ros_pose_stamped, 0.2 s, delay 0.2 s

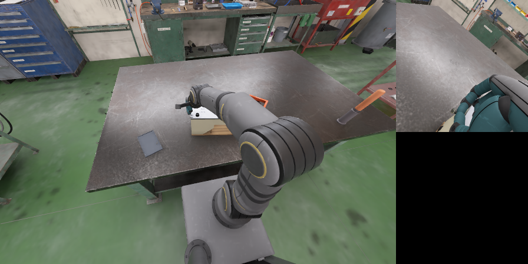R 481 99 919, 1 15 -99, 100 -2 1, 0, tips 15 35 90, 16 44 91, 6 38 52. Base. Camera 11 144 1389, 58 -12 -80, -20 -98 0
pose: {position: {x: 0.4814, y: 0.0991, z: 0.9193}, orientation: {x: -0.711, y: -0.699, z: -0.055, w: 0.050}}
gripper: {position: 0.0000}
thumb: {thumb_x: 0.0150, thumb_y: 0.0345, thumb_z: 0.0898}
index: {index_x: 0.0165, index_y: 0.0445, index_z: 0.0913}
middle: {middle_x: 0.0056, middle_y: 0.0380, middle_z: 0.0523}
base: {forward: 0.0000, left: 0.0000, turn_left: 0.000}

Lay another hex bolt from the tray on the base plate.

pose: {position: {x: 0.4879, y: 0.0823, z: 0.9121}, orientation: {x: -0.765, y: -0.639, z: -0.057, w: 0.051}}
gripper: {position: 0.0005}
thumb: {thumb_x: 0.0155, thumb_y: 0.0387, thumb_z: 0.0871}
index: {index_x: 0.0168, index_y: 0.0400, index_z: 0.0890}
middle: {middle_x: 0.0056, middle_y: 0.0380, middle_z: 0.0522}
